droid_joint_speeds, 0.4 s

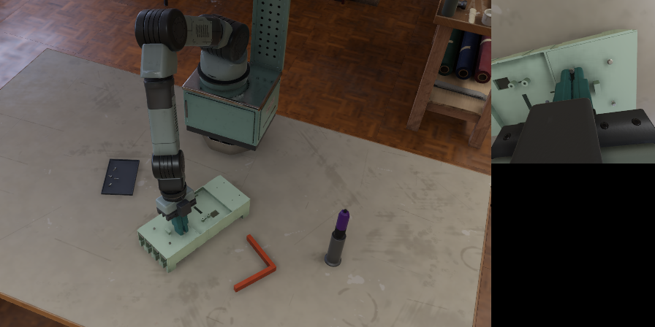R joints 8 52 19 106 -19 19 -43, 485 54 84, 9 16 -98, 90 -44 1, 6. Camera 1345 531 1347, -66 -23 -72, -37 93 4

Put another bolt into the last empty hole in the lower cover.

[-0.02, -0.01, -0.02, 0.01, -0.01, -0.02, 0.02, 0.79]
